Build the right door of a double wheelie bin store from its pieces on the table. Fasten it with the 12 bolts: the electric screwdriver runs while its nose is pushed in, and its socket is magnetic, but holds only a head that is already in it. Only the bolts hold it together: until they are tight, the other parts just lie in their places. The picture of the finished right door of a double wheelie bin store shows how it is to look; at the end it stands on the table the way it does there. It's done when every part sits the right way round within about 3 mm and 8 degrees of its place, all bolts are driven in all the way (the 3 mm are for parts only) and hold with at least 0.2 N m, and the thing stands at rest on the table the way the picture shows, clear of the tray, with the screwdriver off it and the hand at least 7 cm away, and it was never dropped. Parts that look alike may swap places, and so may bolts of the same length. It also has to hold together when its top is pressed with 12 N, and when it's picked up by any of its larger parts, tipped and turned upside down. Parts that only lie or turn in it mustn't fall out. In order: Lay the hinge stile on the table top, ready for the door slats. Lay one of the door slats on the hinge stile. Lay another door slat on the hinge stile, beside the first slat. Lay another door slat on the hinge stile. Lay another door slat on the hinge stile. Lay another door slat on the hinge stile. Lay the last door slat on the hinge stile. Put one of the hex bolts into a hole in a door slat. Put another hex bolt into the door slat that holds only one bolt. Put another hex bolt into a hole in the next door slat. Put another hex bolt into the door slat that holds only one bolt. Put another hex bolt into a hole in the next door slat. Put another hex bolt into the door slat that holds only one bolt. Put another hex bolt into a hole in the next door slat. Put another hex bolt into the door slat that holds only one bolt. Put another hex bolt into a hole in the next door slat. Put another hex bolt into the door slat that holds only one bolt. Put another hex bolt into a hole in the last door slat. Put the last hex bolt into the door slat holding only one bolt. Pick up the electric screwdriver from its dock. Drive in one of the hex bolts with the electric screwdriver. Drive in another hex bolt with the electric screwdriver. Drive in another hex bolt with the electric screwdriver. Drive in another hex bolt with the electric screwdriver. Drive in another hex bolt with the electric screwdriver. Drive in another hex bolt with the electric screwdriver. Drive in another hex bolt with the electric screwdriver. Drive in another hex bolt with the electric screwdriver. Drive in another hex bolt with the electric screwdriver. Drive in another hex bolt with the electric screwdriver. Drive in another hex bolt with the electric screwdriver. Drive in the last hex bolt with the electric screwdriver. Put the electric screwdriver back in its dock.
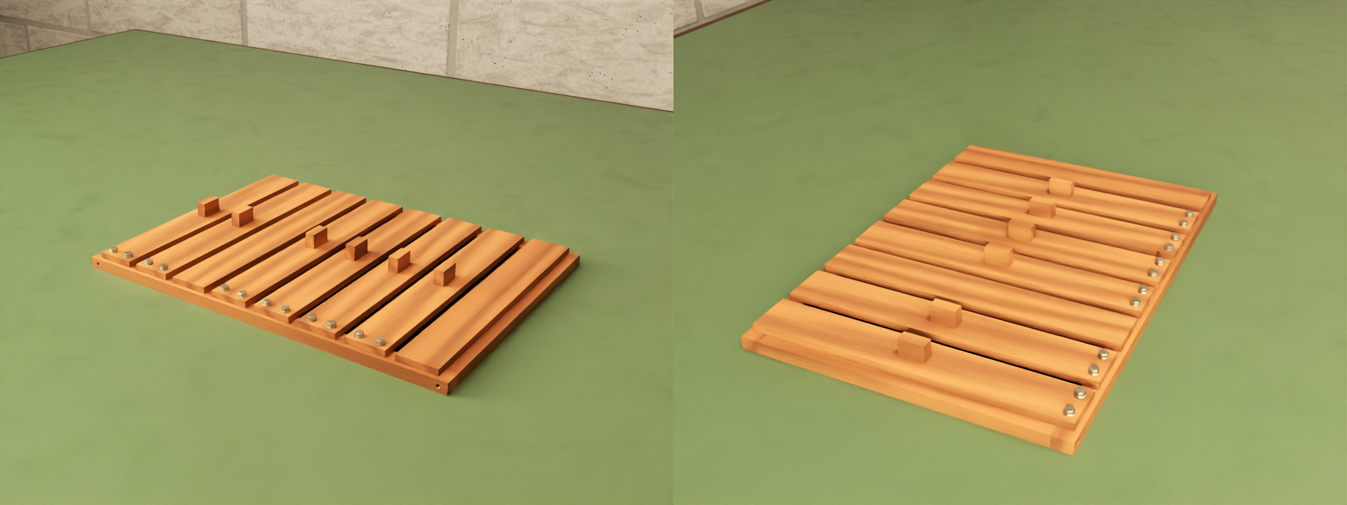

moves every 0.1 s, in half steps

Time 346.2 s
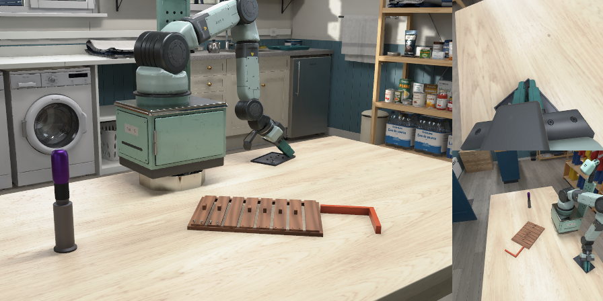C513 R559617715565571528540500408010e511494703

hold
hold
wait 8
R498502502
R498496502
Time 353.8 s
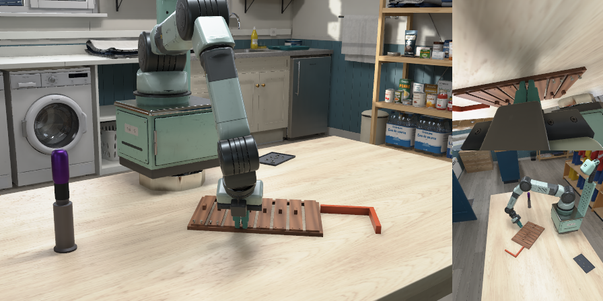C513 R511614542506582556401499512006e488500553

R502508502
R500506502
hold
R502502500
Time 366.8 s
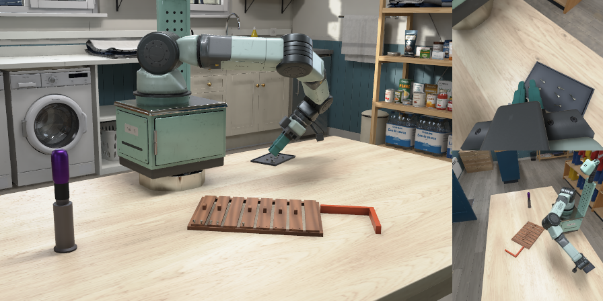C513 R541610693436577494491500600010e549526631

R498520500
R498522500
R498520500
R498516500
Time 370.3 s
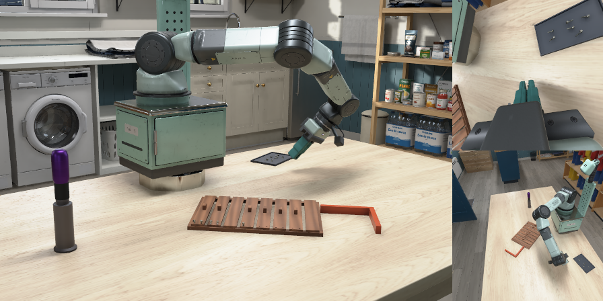C513 R555607667438577513557534575006e545517612

R524502431474554507500
R522502429474552507500
R518502425474552507500e481486451
R518498423473554509500
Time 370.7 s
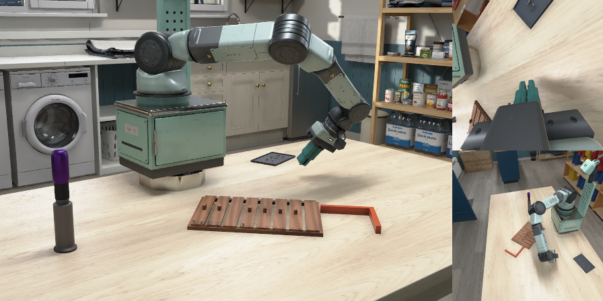C513 R560607651441578522578549538006e541514602

R516498423475554509500
R511500418475556511500
R504502422475554513500
R502500420475556513500
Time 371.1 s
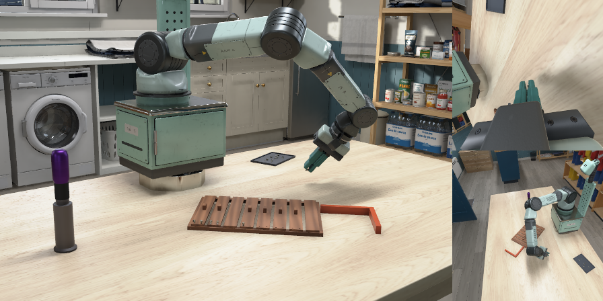C513 R562607634446578532581559493006e536510592

R498498422477554513500
R497500418477554515500
R493502415479554517500
R489502417479554517500
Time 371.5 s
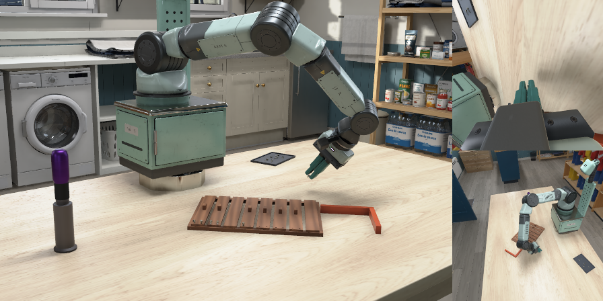C513 R561607616452578540562562452006e530507584

R487502419479556517500
R485502419481556517500
R481500419481556519500
R476498423483554519500
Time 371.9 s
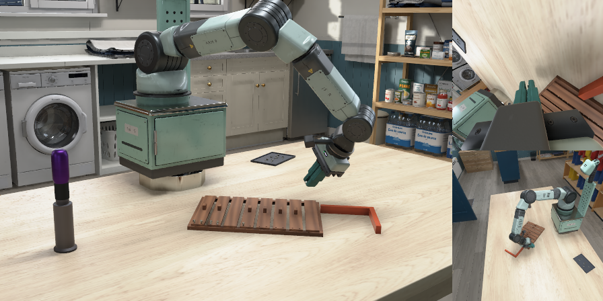C513 R557607598460579547526559424006e524504576

R472496426483554519500
R464496422483556521500
R462498424485554521500
R460500424487556523500
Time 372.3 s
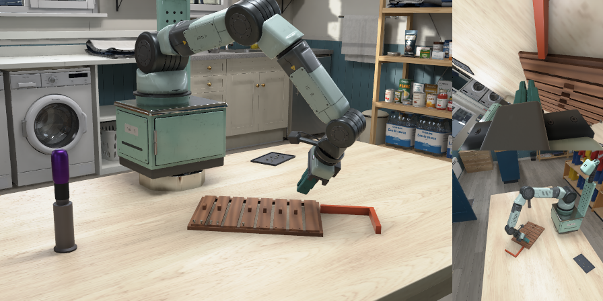C513 R549607581469579552482549415006e516501570

R462502430487554523500
R458504430487554523500
R456502431489556523500
R454500431491556524500
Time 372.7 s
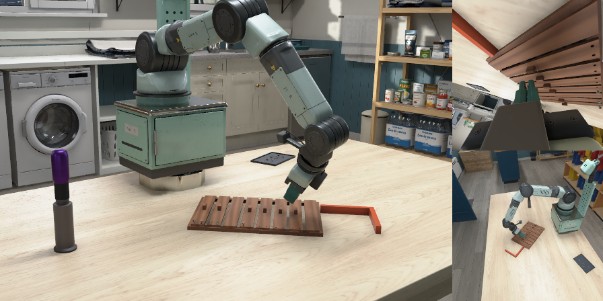C513 R540607566478579557440535428006e509500564

R454498435491554524500
R447500439491556524500
R441502439493556524500
R439506441495556524500
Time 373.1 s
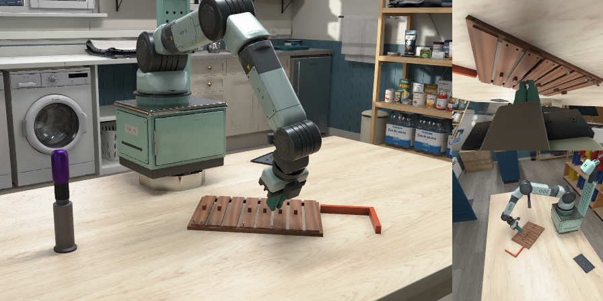C513 R529607552488580559411518458006e501500559

R441508445495554524500
R443510449497550524500
R454514457497540518500
R470518472497526512500
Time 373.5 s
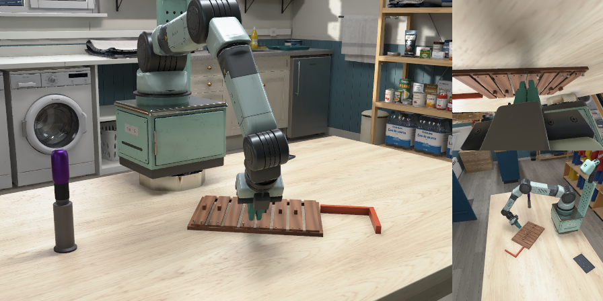C513 R517610542496580559400502491006e494502555

R485518489500512506500
R494516498
R498510500
R502504500500500500500
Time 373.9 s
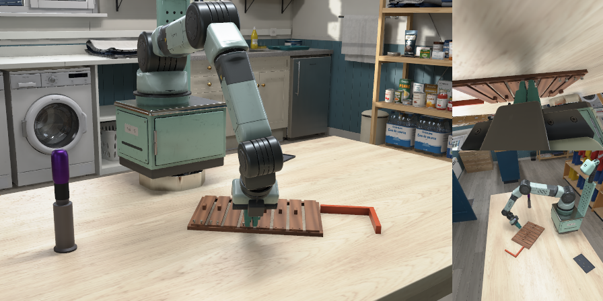C513 R516613541497580560400500494006e493504554

R502502500
hold
hold
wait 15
R498502502
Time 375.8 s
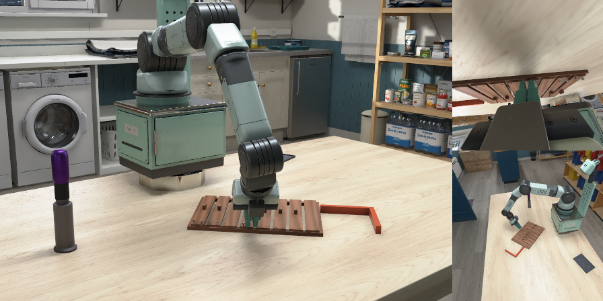C513 R516613541497580560400500494006e493505554

R498506502
R500508502
R500508502
R500506500
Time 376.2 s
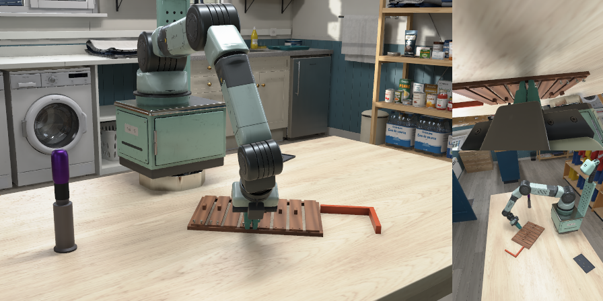C513 R516615542497580560400500494006e493506554

R500504500
R500502500
R500504500
hold
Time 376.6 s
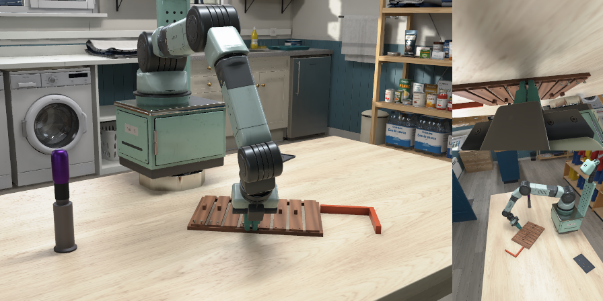C513 R516615542497580560400500494006e493506554

R500502500
R500502500
R500502500
hold
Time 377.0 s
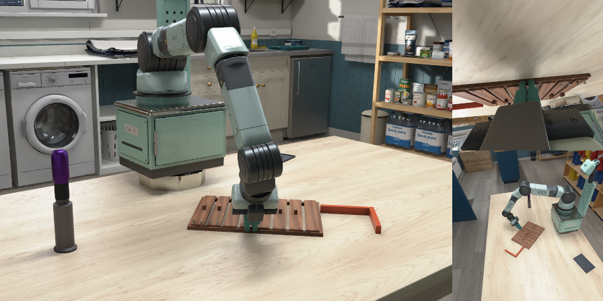C513 R516616542497580560400500494006e493507554

hold
hold
hold
hold
hold
hold
hold
R500502500
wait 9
R500500502
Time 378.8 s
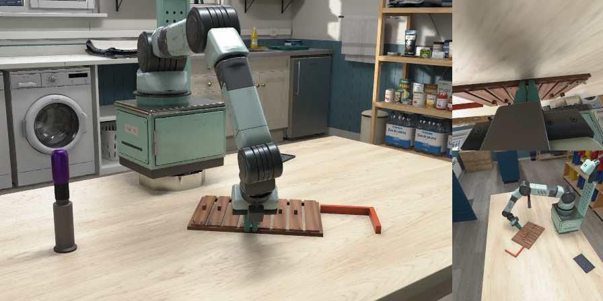C513 R516616542497580560400500494006e494507554

R500498502
hold
R500500500
R500502500
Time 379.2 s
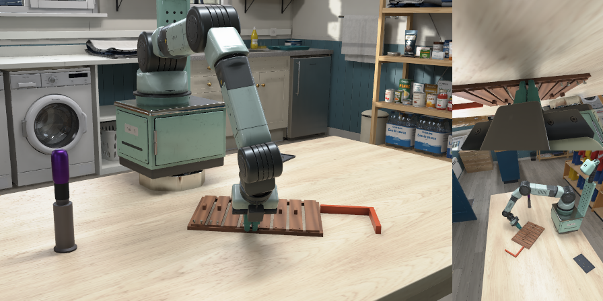C513 R516616542497580560400500494006e494507554

hold
R502502502
R500504502
R500506502
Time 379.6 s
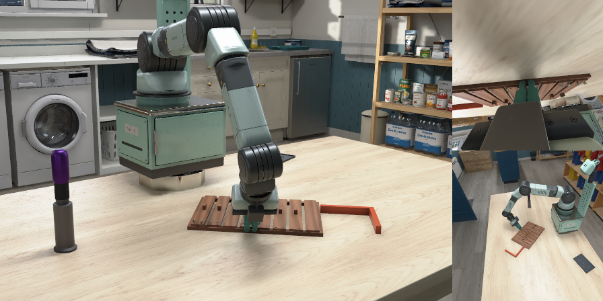C513 R516616542497580560400500494006e494507554

hold
R500506502
hold
hold
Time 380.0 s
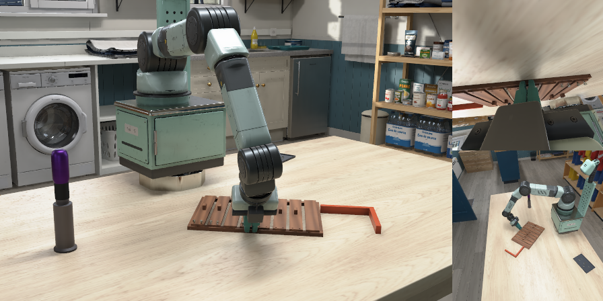C513 R516616542497580560400500494006e494507554

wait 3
R502504502500500500514
R502504502500500500504
R504504502
hold
